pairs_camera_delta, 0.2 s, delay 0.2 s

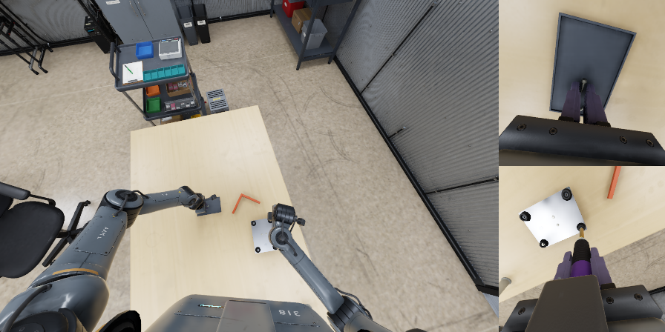R 124 251 794, 0 36 93, 7 -93 36, 29. L -273 249 1016, 1 36 93, 21 91 -35, 12. Base. Camera 1055, 0 -36 -93

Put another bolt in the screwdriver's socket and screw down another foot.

R: position x=+0 y=+0 z=+0 rotation rx=+0.1 ry=+0.0 rz=+0.0 grip=-29 | L: position x=+0 y=+1 z=+3 rotation rx=+0.1 ry=-0.4 rz=+0.2 grip=+3 | base forward=+0 left=+0 turn_left=+0.0
